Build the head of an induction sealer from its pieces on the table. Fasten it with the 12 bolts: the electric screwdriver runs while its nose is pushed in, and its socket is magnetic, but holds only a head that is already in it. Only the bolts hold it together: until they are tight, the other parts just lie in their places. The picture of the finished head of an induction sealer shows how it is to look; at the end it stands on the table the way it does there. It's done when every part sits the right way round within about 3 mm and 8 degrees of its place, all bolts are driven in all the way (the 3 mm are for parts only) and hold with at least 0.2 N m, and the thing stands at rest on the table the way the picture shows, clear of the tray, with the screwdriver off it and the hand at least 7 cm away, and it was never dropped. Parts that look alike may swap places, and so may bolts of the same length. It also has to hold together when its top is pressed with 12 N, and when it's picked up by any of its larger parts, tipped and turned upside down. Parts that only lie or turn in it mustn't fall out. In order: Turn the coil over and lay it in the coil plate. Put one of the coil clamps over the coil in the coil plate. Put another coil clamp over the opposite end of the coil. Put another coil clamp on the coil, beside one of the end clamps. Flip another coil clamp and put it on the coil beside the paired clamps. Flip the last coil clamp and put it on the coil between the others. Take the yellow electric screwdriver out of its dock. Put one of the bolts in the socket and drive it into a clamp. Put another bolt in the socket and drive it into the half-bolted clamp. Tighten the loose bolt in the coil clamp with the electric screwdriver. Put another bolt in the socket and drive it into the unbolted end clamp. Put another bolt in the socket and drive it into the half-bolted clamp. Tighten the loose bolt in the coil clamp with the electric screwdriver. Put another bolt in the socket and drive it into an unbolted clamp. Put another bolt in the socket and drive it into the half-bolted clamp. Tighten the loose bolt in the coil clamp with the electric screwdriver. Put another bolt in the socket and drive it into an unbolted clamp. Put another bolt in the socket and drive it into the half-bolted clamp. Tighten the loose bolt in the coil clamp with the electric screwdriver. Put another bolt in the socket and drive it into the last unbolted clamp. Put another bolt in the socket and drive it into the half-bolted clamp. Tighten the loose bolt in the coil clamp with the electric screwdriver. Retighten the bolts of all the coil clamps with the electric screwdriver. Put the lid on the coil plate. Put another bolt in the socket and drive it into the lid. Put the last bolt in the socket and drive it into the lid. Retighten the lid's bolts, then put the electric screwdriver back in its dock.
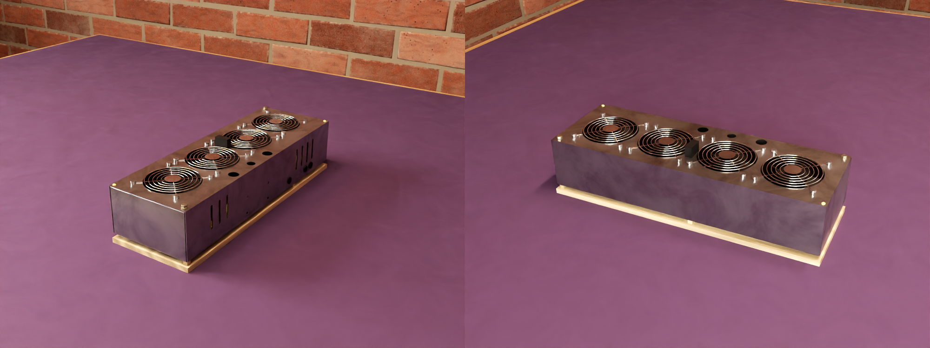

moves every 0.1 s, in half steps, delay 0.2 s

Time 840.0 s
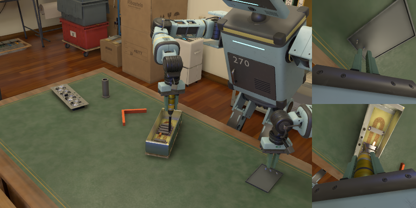C529 R519690585501600497405500470032e507622661 L622726527499600500400499499011e698664534

R498454500 L500516498
R498474500
L500502500
hold
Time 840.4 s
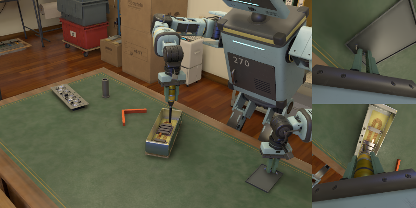C529 R519679585501600497405500470032e507617662 L622730526499600500400499501011e698665535

L500502500500500500496
hold
hold
hold
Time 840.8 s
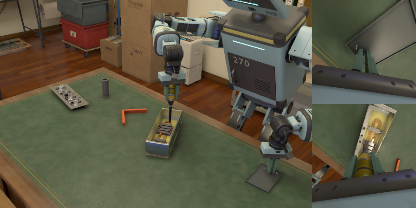C529 R519679585501600497405500470032e507617662 L622730526499600500400499501007e698665535

hold
L500498500500500500497
L500496496
L499494490
L499496486
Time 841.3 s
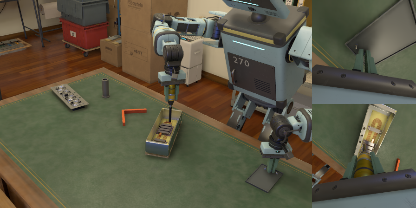C529 R519679585501600497405500470032e507617662 L622730526500600500400500501006e698665535

L497500484
L497502486
L499504492
L500506496500500500505
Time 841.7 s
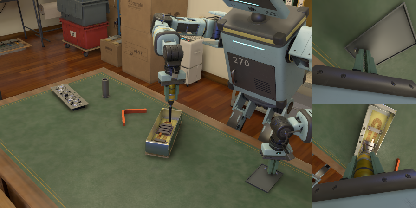C529 R519679585501600497405500470032e507617662 L621730522499600500400499501006e697665535

hold
hold
R500498500 L500500506
L501498514
